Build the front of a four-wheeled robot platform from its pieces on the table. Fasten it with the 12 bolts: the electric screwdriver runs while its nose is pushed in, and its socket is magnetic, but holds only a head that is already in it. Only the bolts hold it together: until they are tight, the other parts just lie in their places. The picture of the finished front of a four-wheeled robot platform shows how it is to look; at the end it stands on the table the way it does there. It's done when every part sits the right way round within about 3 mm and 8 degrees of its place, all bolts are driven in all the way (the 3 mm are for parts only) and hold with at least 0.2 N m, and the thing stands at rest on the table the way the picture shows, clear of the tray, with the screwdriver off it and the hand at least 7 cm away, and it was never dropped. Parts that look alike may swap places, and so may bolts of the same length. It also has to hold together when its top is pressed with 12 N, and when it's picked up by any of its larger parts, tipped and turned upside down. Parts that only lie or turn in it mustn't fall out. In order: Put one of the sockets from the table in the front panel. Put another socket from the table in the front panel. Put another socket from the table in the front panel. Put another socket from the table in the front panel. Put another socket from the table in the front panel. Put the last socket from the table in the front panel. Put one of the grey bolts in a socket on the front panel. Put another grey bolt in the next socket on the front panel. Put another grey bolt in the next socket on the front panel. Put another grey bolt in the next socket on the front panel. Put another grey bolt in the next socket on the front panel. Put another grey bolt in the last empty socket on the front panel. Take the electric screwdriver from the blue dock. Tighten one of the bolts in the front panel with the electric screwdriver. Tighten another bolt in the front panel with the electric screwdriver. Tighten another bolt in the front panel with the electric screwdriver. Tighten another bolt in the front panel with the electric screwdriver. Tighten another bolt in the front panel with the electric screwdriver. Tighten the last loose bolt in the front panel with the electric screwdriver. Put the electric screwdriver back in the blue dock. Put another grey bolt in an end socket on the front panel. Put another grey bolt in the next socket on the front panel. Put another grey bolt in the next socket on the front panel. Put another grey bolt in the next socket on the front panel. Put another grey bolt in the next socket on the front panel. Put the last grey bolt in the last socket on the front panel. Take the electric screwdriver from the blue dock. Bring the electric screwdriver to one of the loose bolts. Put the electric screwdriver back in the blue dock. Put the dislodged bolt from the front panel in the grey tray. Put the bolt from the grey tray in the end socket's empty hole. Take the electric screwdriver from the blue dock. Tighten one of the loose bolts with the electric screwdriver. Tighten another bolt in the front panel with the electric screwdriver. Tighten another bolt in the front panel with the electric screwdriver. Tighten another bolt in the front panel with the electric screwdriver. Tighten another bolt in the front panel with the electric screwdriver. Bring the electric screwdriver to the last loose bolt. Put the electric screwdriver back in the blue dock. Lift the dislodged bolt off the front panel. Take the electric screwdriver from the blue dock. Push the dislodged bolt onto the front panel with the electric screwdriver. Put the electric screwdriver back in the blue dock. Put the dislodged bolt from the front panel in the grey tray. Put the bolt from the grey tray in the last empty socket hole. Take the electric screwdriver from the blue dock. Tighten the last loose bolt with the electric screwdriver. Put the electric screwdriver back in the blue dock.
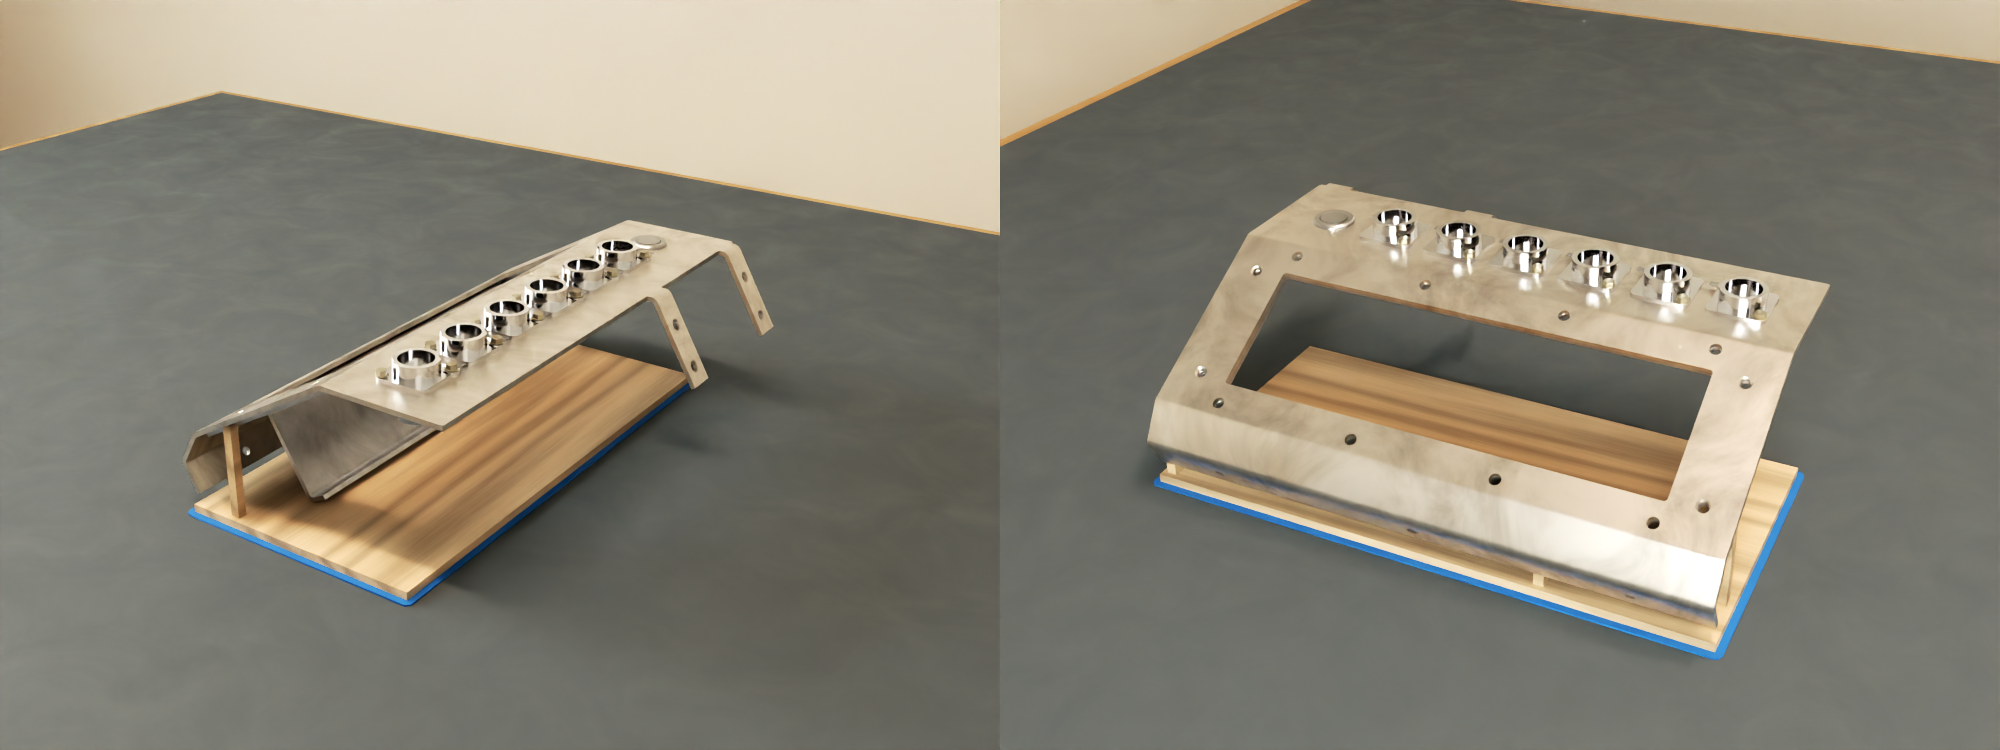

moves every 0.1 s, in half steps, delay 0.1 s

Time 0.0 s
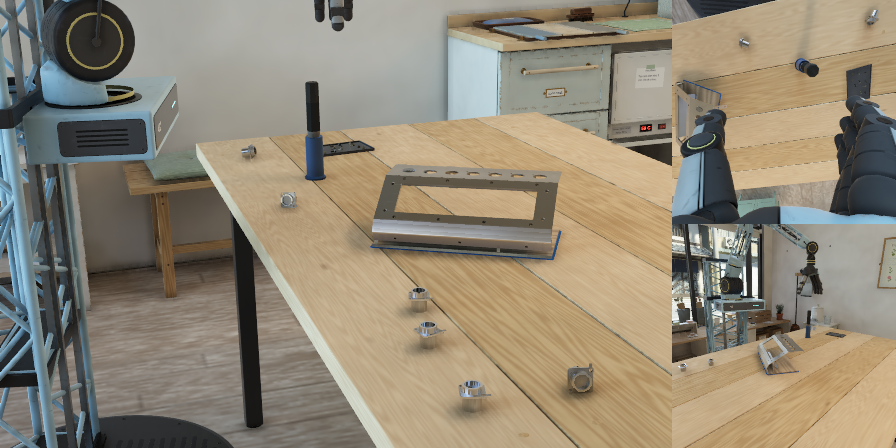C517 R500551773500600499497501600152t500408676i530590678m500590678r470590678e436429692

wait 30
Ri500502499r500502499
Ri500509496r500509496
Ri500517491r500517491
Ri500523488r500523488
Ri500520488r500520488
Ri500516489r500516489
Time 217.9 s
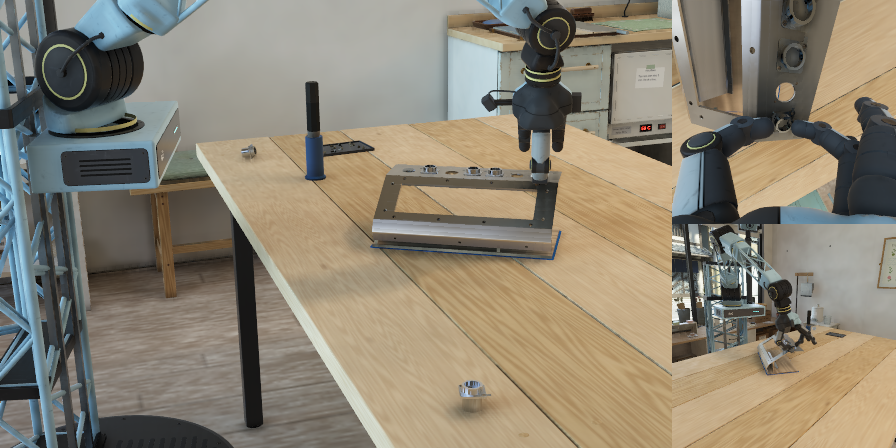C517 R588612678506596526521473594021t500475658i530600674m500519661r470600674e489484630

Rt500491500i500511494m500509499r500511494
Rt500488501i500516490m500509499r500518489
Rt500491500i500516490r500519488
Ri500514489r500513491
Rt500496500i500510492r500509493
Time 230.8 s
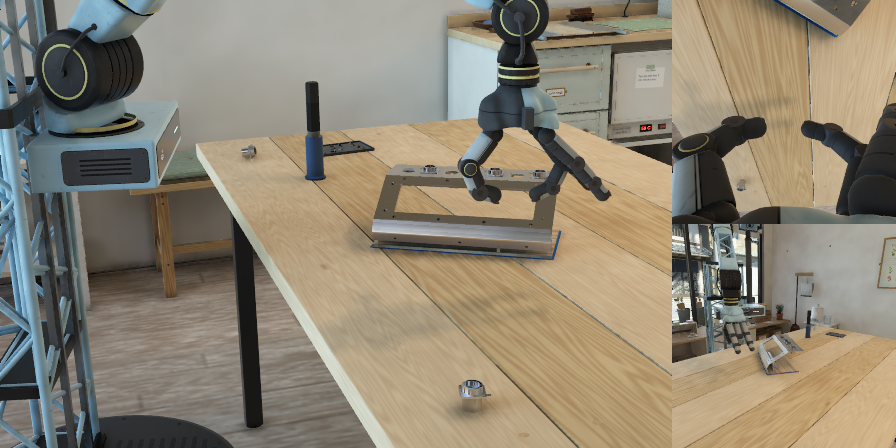C517 R563605609499600500600501499042t500466658i530625657m500532660r470625657e474466633

R466514404499574502500
R467514402499574502500
R466512404500572500500
R463514404498568499500
R462516403498566499500
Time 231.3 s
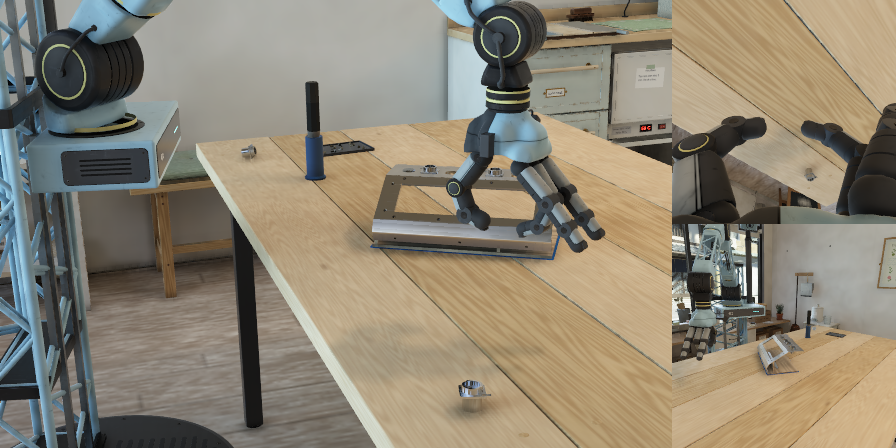C517 R554609583499600500576501435042t500466658i530625657m500532660r470625657e474469628

R463516404500562500500e503522466
R463516404500558500500
R462522405499554502500
R465522408497548500500
R465524408498542499500
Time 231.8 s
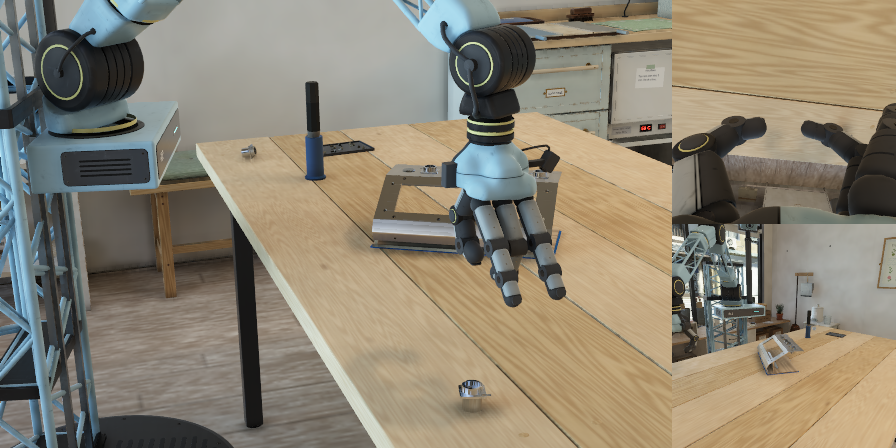C517 R544613557499600501527501404042t500466658i530625657m500532660r470625657e476476619

R463524407498532499500
R463526407500518500500
R466526409
R468524411
R470522417
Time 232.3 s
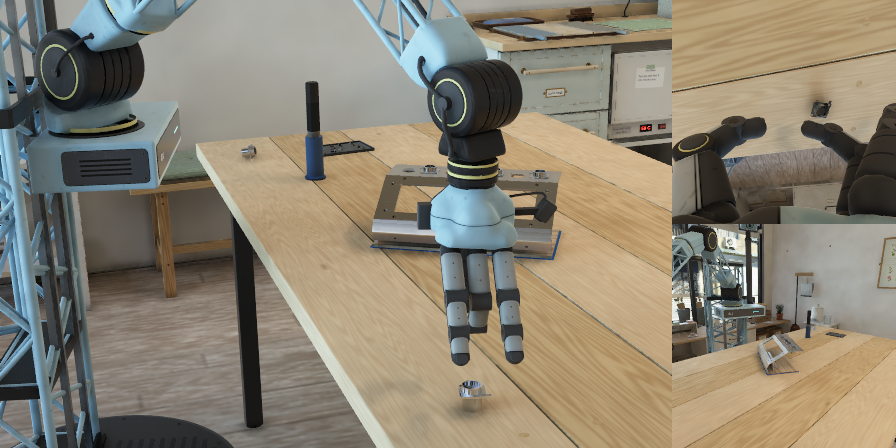C517 R535620532499600502503502400042t500466658i530625657m500532660r470625657e476486606

R479518438
R488514461
R494508485
hold
hold
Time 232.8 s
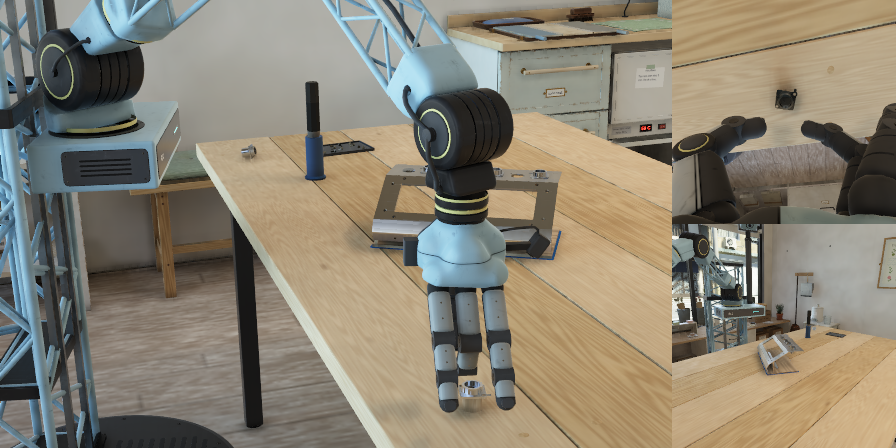C517 R530625518499600502503502400042t500466658i530625657m500532660r470625657e475493596

R500500500
hold
hold
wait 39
R504508501500504500500
R513518500500508500500
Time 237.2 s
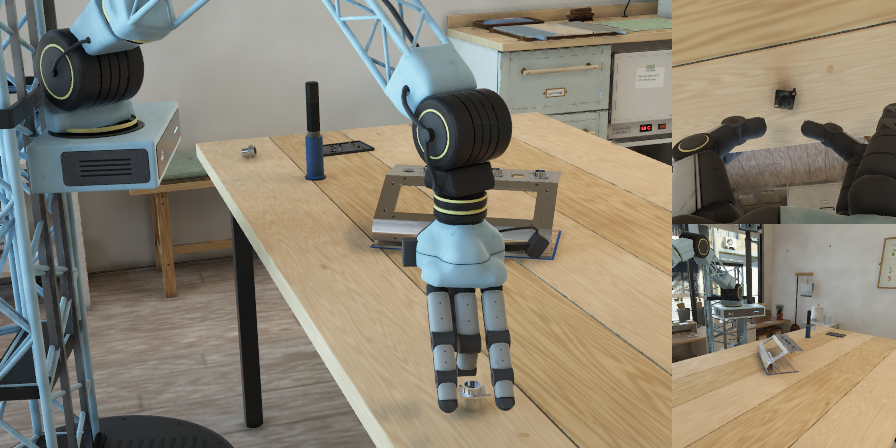C517 R530625517499600501503501400042t500466658i530625657m500532660r470625657e475493596

R518532500500510500500
R518540500500512500500
R515538497
R510532498498504499500
R504522498
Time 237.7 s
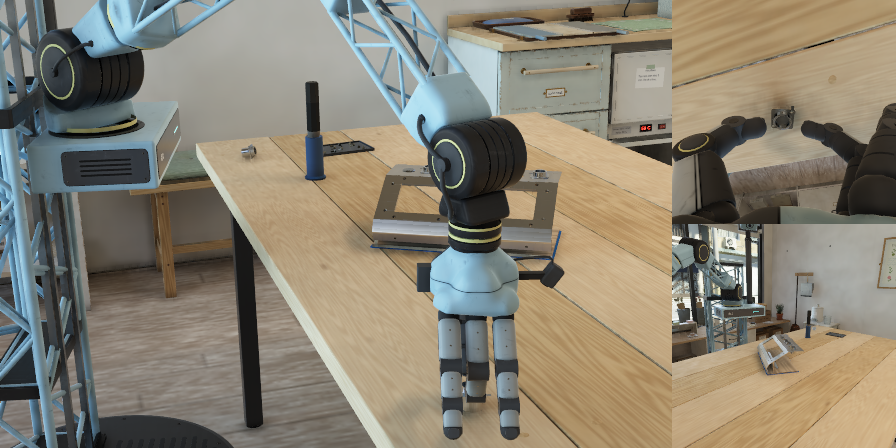C517 R534634517499600501495501400042t500466658i530625657m500532660r470625657e479500595

R502514501
R500506503
R499502502
hold
hold
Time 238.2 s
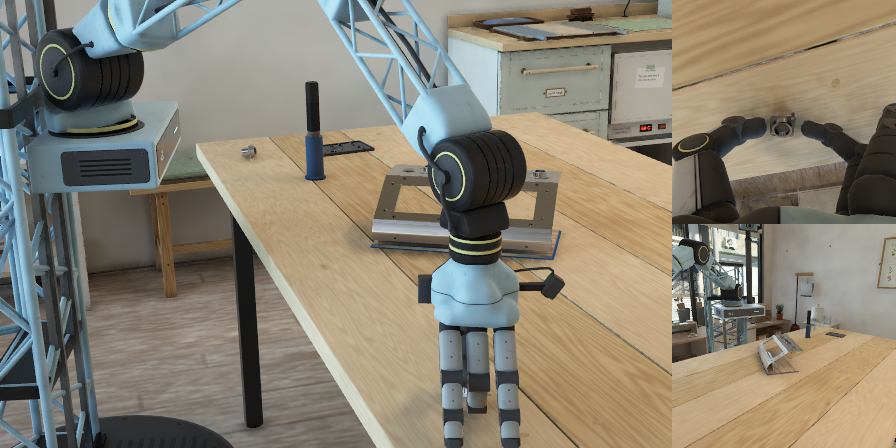C517 R534637517499600501494501400042t500466658i530625657m500532660r470625657e479502595

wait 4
Rt500503500m500498500
Rt500506500m500495500
hold
Rm500495500
Rt500503500m500495500
Rt500498500m500495500
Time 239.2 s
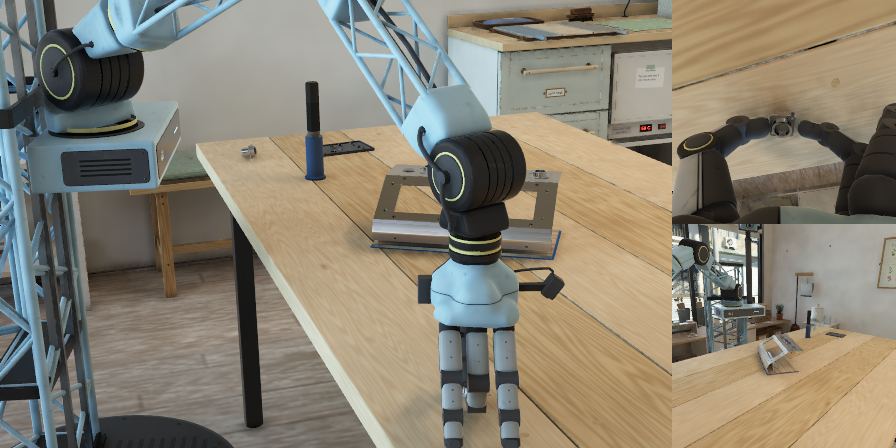C517 R534637517499600501494501400033t500471658i530625657m500527660r470625657e479502595

Rm500495500
Rm500495500
Rm500495500
Rt500502499m500499499r500499501
Rt500504499i500496503m500497498r500494505
